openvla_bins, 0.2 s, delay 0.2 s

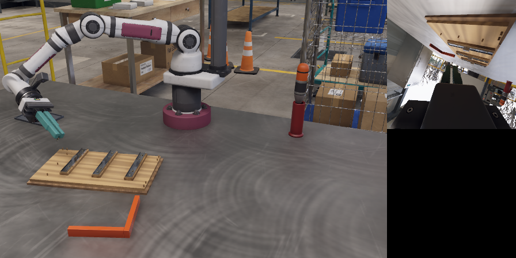R -370 12 1086, 66 63 -42, 57 -4 82, 5. Camera 1318, -1 -91 -41

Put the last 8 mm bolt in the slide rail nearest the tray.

133 148 127 133 141 115 15
